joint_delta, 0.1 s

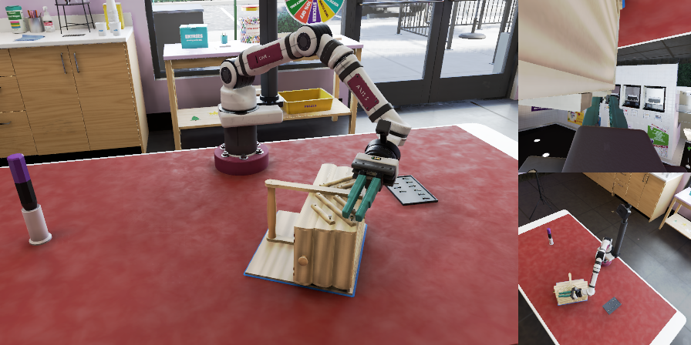R joints -33 61 71 -108 79 -72, 595 122 164, 71 -63 -32, 67 74 2, 13. Camera 1202 -152 570, -88 15 -45, 18 98 -2

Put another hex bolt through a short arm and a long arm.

R496478498523503489500
